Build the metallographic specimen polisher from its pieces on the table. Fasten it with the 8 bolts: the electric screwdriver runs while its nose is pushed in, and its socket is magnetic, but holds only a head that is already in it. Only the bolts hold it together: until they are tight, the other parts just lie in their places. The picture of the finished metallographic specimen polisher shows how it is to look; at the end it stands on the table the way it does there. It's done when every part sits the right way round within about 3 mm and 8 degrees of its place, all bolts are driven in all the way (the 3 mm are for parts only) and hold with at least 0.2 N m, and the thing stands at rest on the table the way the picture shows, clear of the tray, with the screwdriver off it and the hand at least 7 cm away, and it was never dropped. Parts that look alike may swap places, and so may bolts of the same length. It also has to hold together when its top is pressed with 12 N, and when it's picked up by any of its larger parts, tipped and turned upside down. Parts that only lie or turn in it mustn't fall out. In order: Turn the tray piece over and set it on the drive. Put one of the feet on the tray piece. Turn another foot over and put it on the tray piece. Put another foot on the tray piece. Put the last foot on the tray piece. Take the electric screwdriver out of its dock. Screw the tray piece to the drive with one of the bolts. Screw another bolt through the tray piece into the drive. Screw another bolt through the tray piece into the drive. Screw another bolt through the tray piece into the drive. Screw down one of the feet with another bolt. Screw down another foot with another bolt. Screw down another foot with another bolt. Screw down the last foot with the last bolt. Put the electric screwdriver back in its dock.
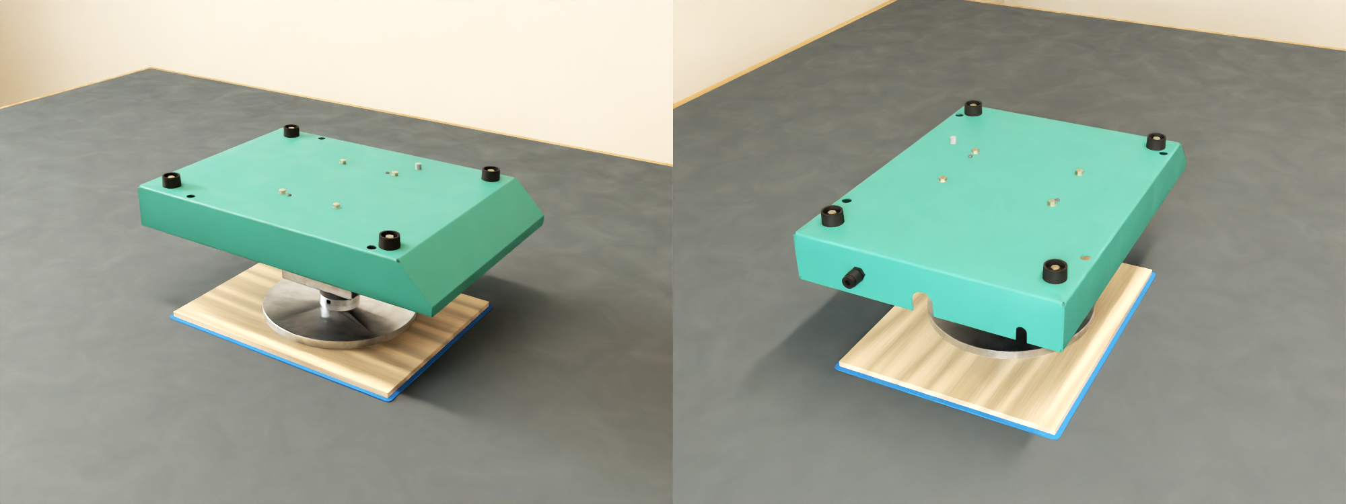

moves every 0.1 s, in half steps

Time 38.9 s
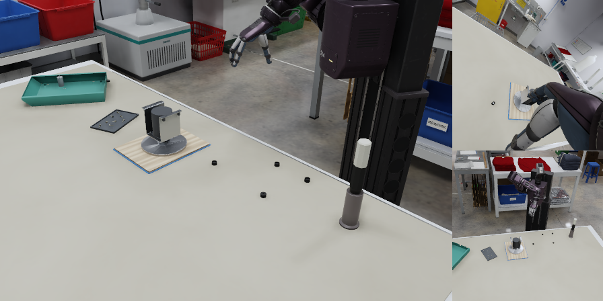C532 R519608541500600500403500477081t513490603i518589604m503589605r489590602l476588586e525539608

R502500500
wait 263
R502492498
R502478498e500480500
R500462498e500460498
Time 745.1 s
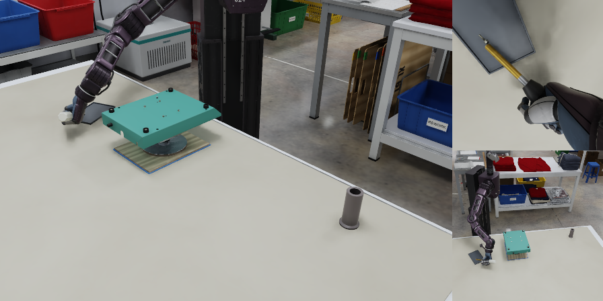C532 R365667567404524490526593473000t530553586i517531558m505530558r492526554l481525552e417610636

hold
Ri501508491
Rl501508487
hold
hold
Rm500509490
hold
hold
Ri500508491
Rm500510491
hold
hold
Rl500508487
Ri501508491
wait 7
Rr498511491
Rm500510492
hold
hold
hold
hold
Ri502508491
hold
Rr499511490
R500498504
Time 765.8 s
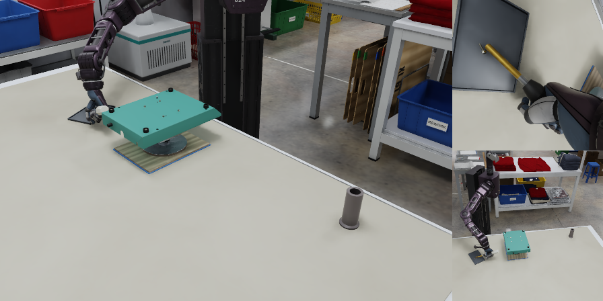C532 R388674571455569443572566523000t529553586i517531558m505530558r492527554l482526552e408600647

R497494490500504498500
R497492484500510498500
R484492483500520500500
R468494485500530500500
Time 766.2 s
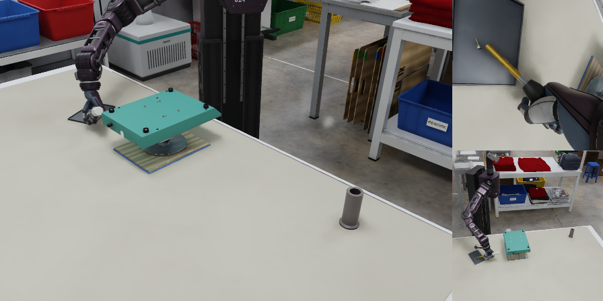C532 R386673569452569446574565518000t529554586i517531558m505530558r492527554l482526552e409600644

R459496488500534500500
R459496490500534500500
R473496494500524500500
hold
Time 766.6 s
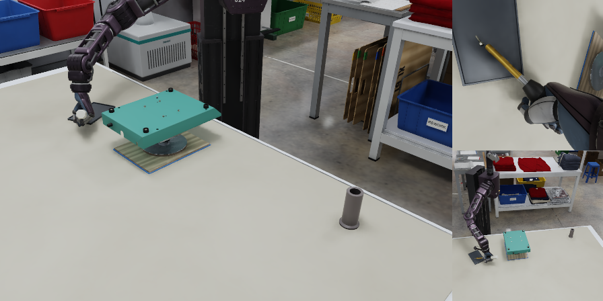C532 R377673567441569459576565500000t529554586i517531558m505530558r492527554l482526552e410601638

Rl499508487
hold
hold
Rr499510490l500508487
Ri500508491
hold
hold
Ri501508491
hold
hold
Rl501508487
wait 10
Ri502508491
hold
Rr498511491
hold
Ri501508491
hold
hold
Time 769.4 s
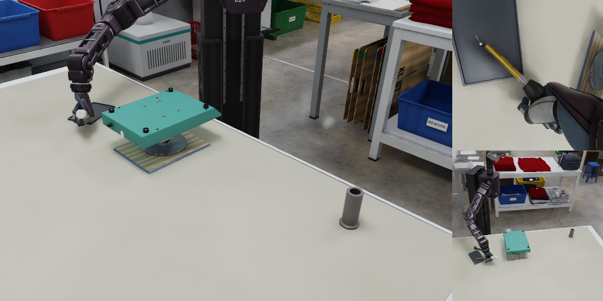C532 R377673567441569459576565500000t530553586i517531558m505530558r492527554l482526552e410601638

R500496502500502502500
R492494503499510512500
R486494501498518520500
R482492502498522524500
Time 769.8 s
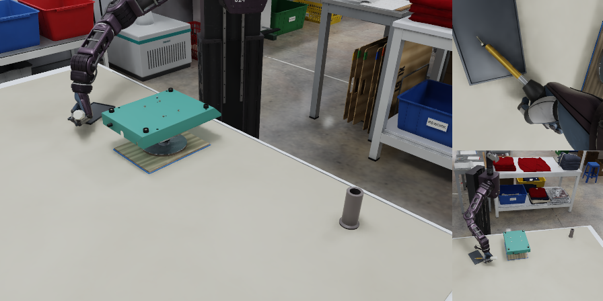C532 R375673567432564463570571495000t530553586i517531558m505530558r492527554l482526552e410600639

R482492504496524524500r499511490
R484492503496524524500l500508487
R484492505496524526500
R484488505496524526500
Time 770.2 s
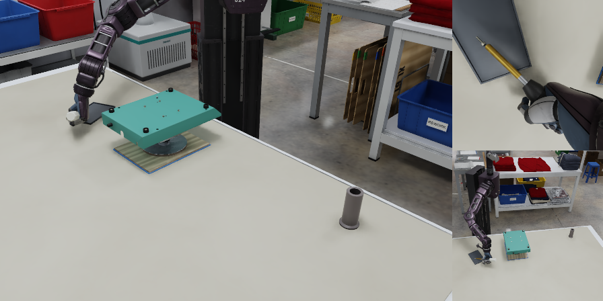C532 R370671568414546477551584481000t530554586i517531558m505530558r492526554l482526552e411602639

R484488505496522524500
R488492505498518520500
R492496505497514514500i500508491
R496500502499508508500
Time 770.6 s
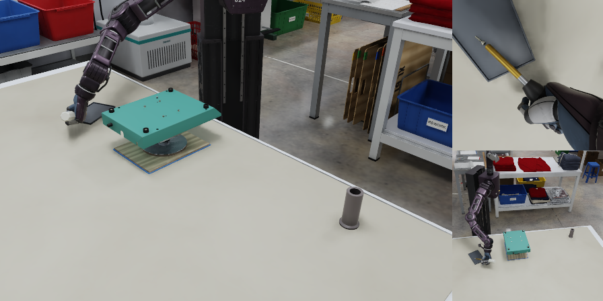C532 R366669569407534487536589473000t529554586i516531558m505530558r492526554l482526552e413605637

hold
R504500502
hold
Ri501508491
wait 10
Ri502508491
hold
hold
Rr499511491
hold
hold
hold
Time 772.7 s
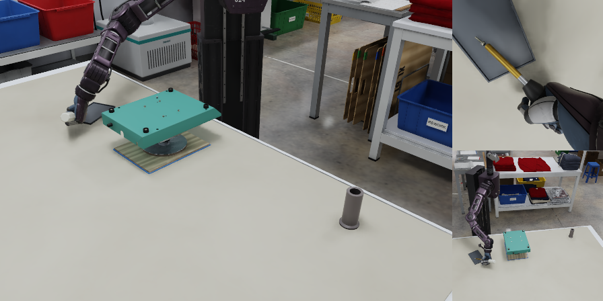C532 R366670569407534488536590474000t529553586i516531558m505530558r492526554l482526552e413605637

hold
Ri501508492
hold
hold
Ri500508491
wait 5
Rr499510490
hold
Ri501508491
hold
R502498502
R503498508498498500500
R501498512
R500498518m500510492l499508487
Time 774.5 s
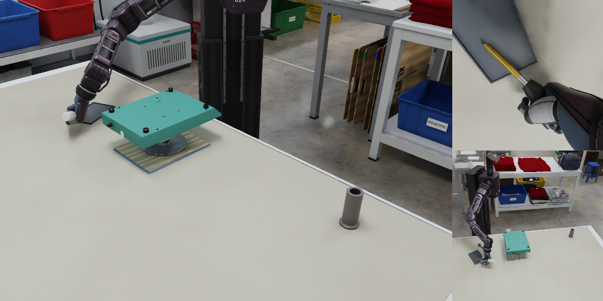C532 R366670571407533487536590474000t529553586i516531558m505530558r492526554l482526551e413605638

R500498522
R500498522
R502498520i502508492l500508487
R502498520
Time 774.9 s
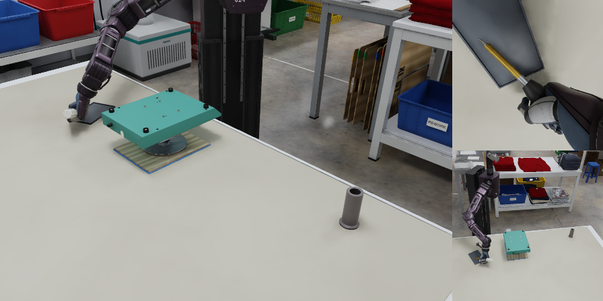C532 R366670576407534487536590474000t529553586i517531558m505530558r492526554l481526551e411603642

R500498520
R498498520
R499498516r499511491
R501498510
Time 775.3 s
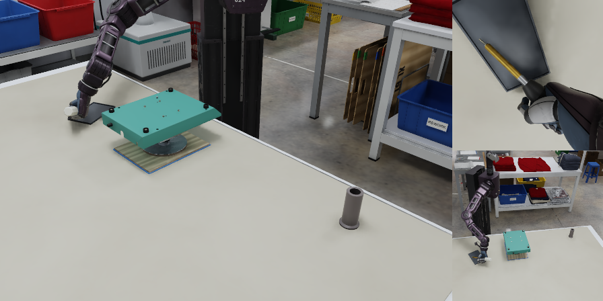C532 R366670579407533487536590474000t530553586i517531558m505530558r492527554l481526551e410602646

Ri501508491
Rm500510491
Rl501508487
hold
hold
hold
Ri500508491
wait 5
R504498502500498500500m499510491
R508498503500494500500
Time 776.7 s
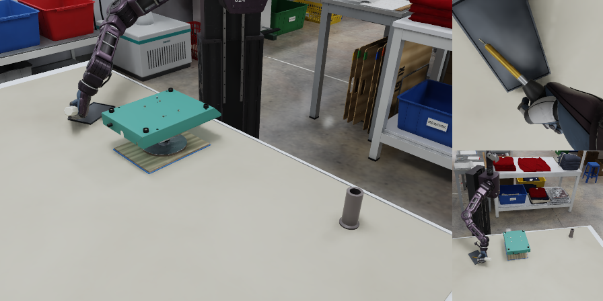C532 R366670580407533487536590474000t529554586i516531558m505530558r493527554l482526551e409602646

R509498507498494500500i501508491
R505498514498496500500
R503498516l500508487
R504498518r498510490
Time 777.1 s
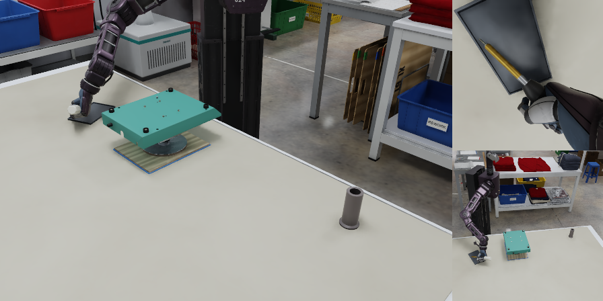C532 R367669582407533483536590476000t529554586i516531558m504530558r493527554l482526551e409601649

R506498518
R505498516
R508498517
R507498515m500510491
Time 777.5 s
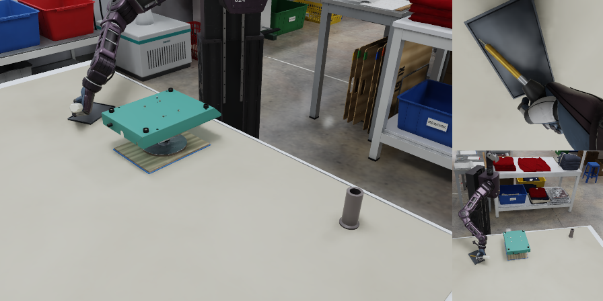C532 R367669585407533483536590475000t529554586i516531558m504530558r492526554l482526551e408600653

R507498513500498500500
hold
Ri502508491r499511490
hold
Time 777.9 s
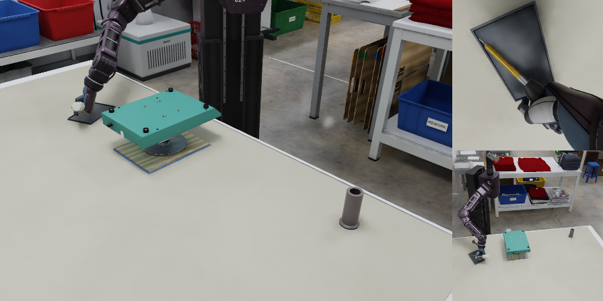C532 R368669587407533482536590476000t529554586i516531558m504530558r492526554l482526551e408600655

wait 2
R502498500498500498500
Rr499511491
hold
Ri501508492
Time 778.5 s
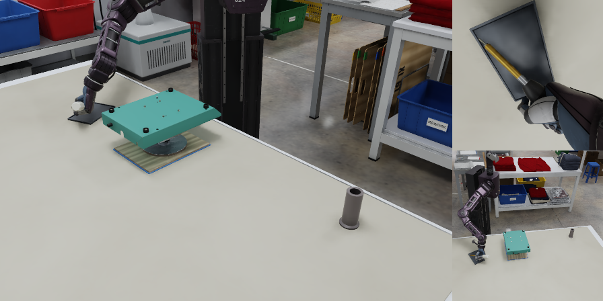C532 R368669587407533482537590476000t530553586i517531558m504530558r492527554l482526551e408600655

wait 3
Rm500510492
R506498503500498500500
R515498509500492500500i500508491
R521498510498490500500
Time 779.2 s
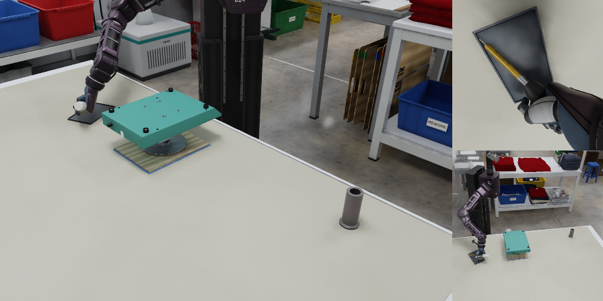C532 R370669588408533479538590477000t529554586i516531558m505530558r492527554l482526551e408600656

R523498512498488500500
R517498509500490500500m500510491
hold
Ri501508491
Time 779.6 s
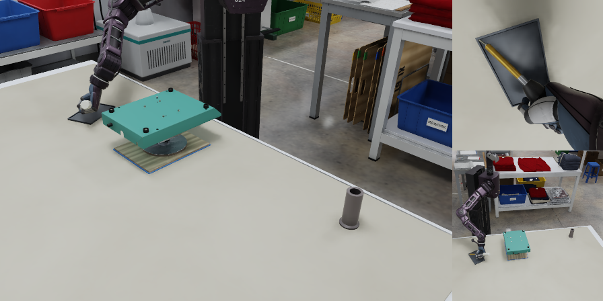C532 R372669589409533475538590479000t529554586i516531558m505530558r492527554l482526551e408599659

R502498502
hold
hold
hold
hold
